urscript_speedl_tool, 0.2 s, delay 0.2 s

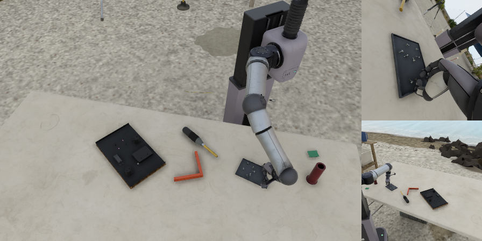R 364 1113 628, 1 100 1, -16 -1 99, 3, tips 14 28 90, 15 51 92, 5 36 62, -9 34 55. Base. Camera 1125, -1 76 65, 100 1 0

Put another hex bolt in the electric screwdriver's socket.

speedl(in_tool([-0.001, 0.000, 0.006, 0.00, 0.00, 0.00]), a=5)
rq_move(246)
set_thumb([0.000, 0.000, 0.000])
set_index([0.000, 0.000, 0.000])
set_middle([0.000, 0.000, 0.000])
set_ring([0.000, 0.000, 0.000])
set_base([0.000, 0.000, 0.00])
